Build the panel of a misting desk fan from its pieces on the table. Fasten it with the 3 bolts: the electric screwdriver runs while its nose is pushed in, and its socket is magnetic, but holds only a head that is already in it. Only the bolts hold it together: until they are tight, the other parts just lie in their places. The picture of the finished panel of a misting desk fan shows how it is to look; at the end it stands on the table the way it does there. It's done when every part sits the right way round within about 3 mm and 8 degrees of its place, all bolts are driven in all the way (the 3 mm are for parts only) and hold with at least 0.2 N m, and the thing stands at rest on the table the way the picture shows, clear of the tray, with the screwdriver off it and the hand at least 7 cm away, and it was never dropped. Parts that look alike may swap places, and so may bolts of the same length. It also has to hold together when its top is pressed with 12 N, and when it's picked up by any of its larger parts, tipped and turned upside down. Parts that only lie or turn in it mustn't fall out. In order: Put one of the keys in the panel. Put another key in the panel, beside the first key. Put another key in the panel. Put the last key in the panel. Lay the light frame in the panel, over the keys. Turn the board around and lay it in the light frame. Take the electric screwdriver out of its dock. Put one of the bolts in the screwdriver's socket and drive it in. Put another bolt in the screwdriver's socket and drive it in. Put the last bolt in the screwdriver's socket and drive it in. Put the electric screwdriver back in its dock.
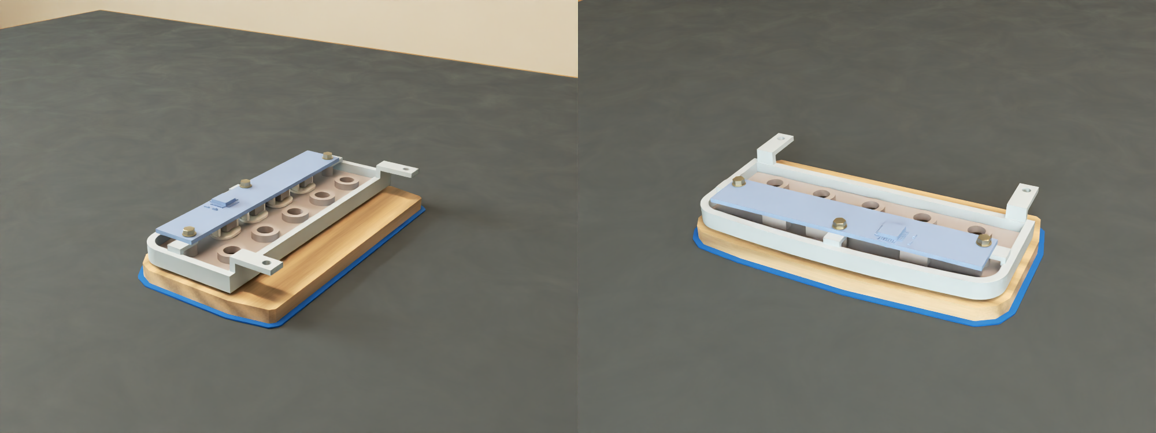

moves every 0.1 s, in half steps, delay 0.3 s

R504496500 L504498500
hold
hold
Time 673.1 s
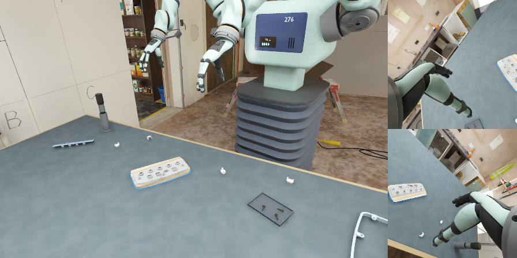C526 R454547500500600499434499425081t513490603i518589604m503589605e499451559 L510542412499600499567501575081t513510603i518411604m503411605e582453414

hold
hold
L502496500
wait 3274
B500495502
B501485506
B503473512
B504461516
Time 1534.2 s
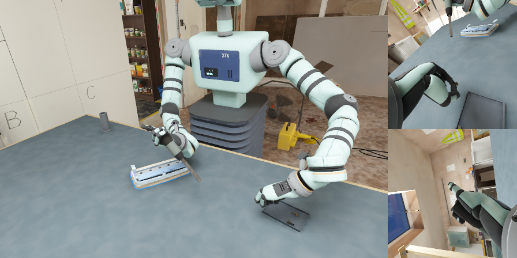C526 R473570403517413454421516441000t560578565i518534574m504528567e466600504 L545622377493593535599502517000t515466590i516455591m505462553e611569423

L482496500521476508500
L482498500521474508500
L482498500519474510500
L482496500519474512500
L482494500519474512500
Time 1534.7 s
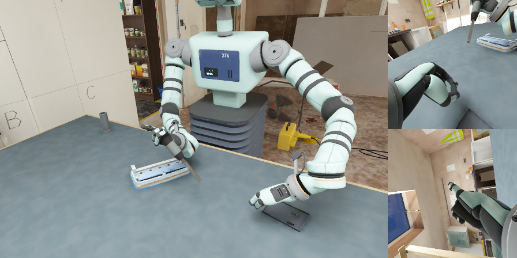C526 R473570403517413454421516441000t560578565i518534574m504527567e466600504 L539620376476583551592502540000t515466590i516455591m505462553e608571423

L482494500519474512500
L482494502519476514500
L482492502516476516500
L482490502516474516500
L482492502514474516500
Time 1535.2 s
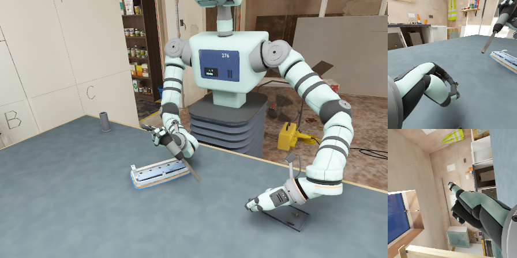C526 R473570403517413454421516441000t560578565i518534574m504527567e466600504 L533619375455569557579501562000t515466590i516455591m505462553e608574425

L482494502512476515500
L484498502512478515500i501505496
L486502502511482513500
L490504503507486511500
L492506503505488509500
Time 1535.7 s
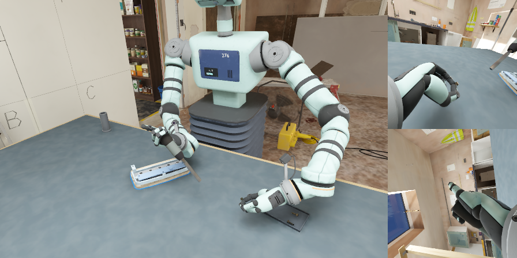C526 R473570403517413454421516441000t560578565i518534574m504527567e466600504 L527618375433552552562501579000t515466590i516455591m505462553e610579429

L494504503504492504500
L496506504502496502500
L498504504
hold
hold
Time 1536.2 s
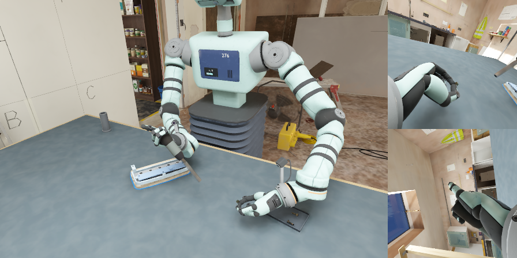C526 R473570403517413454421516441000t560578565i518534574m504527567e466600504 L525620375423544547553500585000t515466590i516455591m505462553e610584432

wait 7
Lt501497499
hold
hold
hold
hold
hold
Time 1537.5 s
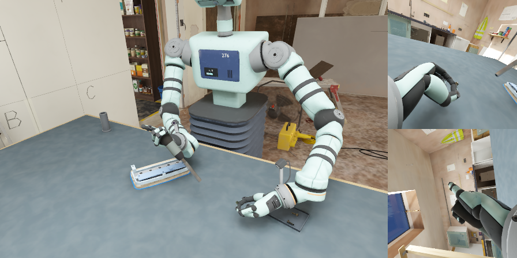C526 R473570403517413454421516441000t560578565i518534574m504527567e466600504 L524621375423543547552500585000t515466590i516455591m505462553e610585433

hold
hold
hold
hold
hold
hold
hold
hold
hold
Lt500497499
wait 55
L495496506
L491496509e499494494
L484496514498500498500
L478494522498500496500
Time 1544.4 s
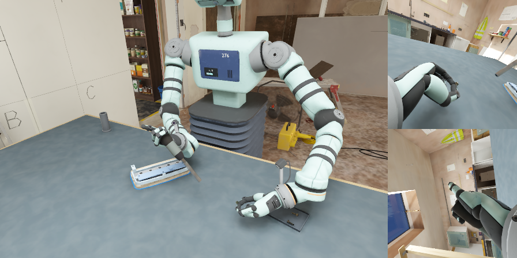C526 R473570403517413454421516441000t560578565i518534574m504527567e466600504 L524621375423543547552500585000t515466590i516455591m505462553e610585433

L469494529496500496500
L458494532492498495500
L452492533490496495500
L450488535490494497500
L452484531488494499500
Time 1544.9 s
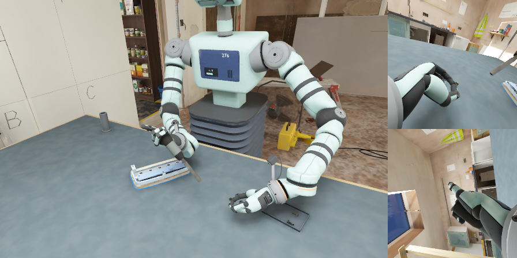C526 R473570403517413454421516441000t560578565i518534574m504527567e466600504 L519621379424546546552500585000t515466590i516455591m505462553e611583432

L457482527488494499500
L463484522490494499500
L472484517492494501500
L480486514494496501500
L489488511496498502500
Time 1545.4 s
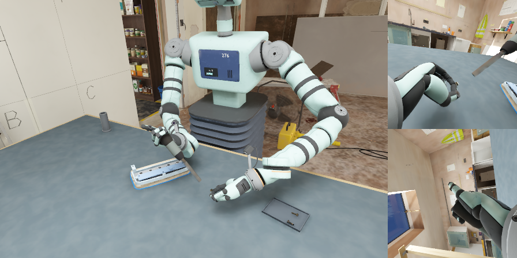C526 R473570403517413454421516441000t560578565i518534574m504527567e466600504 L506618387423552537548507588000t515466590i516455590m505462553e610579429

hold
hold
L498494504
hold
hold
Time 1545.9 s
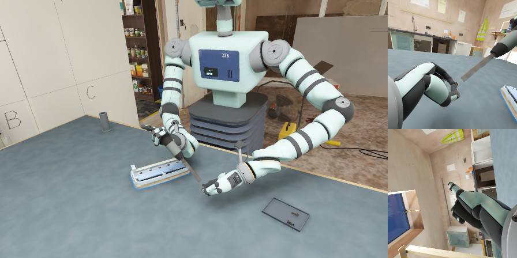C526 R473570403517413454421516441000t560578565i518534574m504527567e466600504 L502616389421553532545512589000t515466590i516455590m505462553e609571423

hold
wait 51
L497492506500498500500
L493490507502498502500
L491488509
L493488509502500500500
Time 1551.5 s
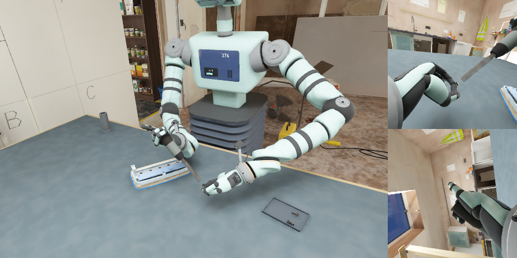C526 R473570403517413454421516441000t560578565i518534574m504527567e466600504 L501616389422553532545512589000t515466590i516455590m505462553e609571423

L495488508504502498500
L495490508
L495492508
L493492509498498502500
L495492508494494503500e484468480
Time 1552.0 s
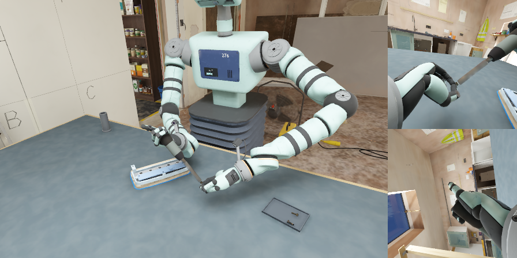C526 R473570403517413454421516441000t560578565i518534574m504527567e466600504 L500614390421552533544510589000t515466590i516455590m505462553e607565420

Rm500500491 L500492504492492503500
L500494502494492503500t500497499e489484491
hold
Lt500499500i501503498
Lm500500502
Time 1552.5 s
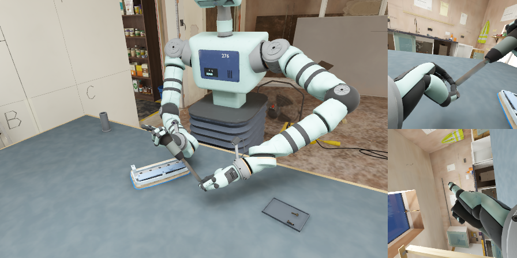C526 R473570403517413454421516441000t561578565i518534574m504527567e466600504 L499613391419551529541514590000t515466590i516455591m505462553e605559416

hold
Ri500498491 Lt500497499i500504497
Li500505497
Lt501495498i501505497
Rm501500491 Lt501495497i500502500m500500499
